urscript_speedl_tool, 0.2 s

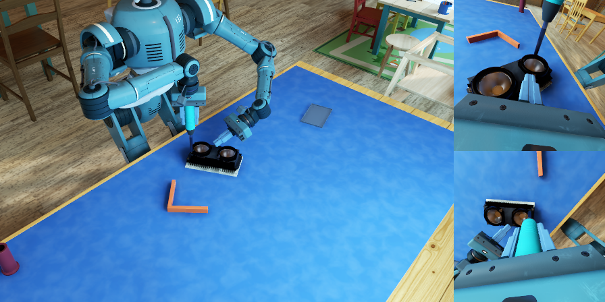R -112 857 1159, 0 100 -1, -100 0 -6, 34. L -21 989 1201, -78 41 -47, -51 0 86, 0. Base. Camera 1056, 1 65 76, 100 -2 0

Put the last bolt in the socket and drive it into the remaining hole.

speedl(in_tool([0.000, -0.001, 0.006, 0.00, 0.00, 0.00]), a=5) # right
rq_move(255) # right
speedl(in_tool([-0.013, -0.001, 0.005, 0.00, 0.00, 0.00]), a=5) # left
rq_move(255) # left
set_base([0.000, 0.000, 0.00])
